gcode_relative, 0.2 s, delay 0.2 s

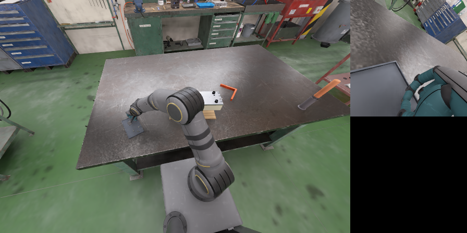R 486 321 772, 0 -1 -100, 75 66 0, 0, tips 15 33 90, 18 43 92, 6 38 53. Base. Camera 12 145 1391, 58 -12 -80, -20 -98 0

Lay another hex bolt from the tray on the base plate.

M100 (index) 0.3 -1.0 -0.9
